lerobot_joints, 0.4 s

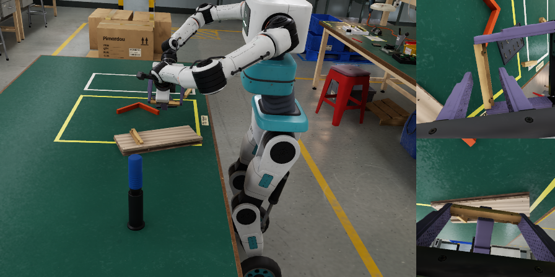R joints 76 40 -102 98 -69 35 129, 440 -4 99, 0 71 -71, -100 0 0, 119. L joints 68 41 -92 99 -78 40 44, 440 2 100, 1 -70 -71, 0 -71 70, 48. Torso joints 389. Base. Camera 314 1519 724, -4 -89 -46, -100 0 7
{"right_j1.pos": 75.5, "right_j2.pos": 40.1, "right_j3.pos": -102.3, "right_j4.pos": 98.4, "right_j5.pos": -69.3, "right_j6.pos": 34.6, "right_j7.pos": 129.0, "right_grip.pos": 93, "left_j1.pos": 68.0, "left_j2.pos": 40.7, "left_j3.pos": -92.1, "left_j4.pos": 99.0, "left_j5.pos": -78.3, "left_j6.pos": 40.0, "left_j7.pos": 43.6, "left_grip.pos": 38, "t1.pos": 388.5, "forward.pos": 0.0, "left.pos": 0.0, "turn_left.pos": 0.0}

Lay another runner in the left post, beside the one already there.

{"right_j1.pos": 75.6, "right_j2.pos": 40.1, "right_j3.pos": -102.3, "right_j4.pos": 98.4, "right_j5.pos": -69.3, "right_j6.pos": 34.6, "right_j7.pos": 129.0, "right_grip.pos": 85, "left_j1.pos": 68.1, "left_j2.pos": 40.7, "left_j3.pos": -92.1, "left_j4.pos": 99.0, "left_j5.pos": -78.3, "left_j6.pos": 40.1, "left_j7.pos": 43.5, "left_grip.pos": 0, "t1.pos": 388.5, "forward.pos": -0.1, "left.pos": 0.0, "turn_left.pos": 0.0}
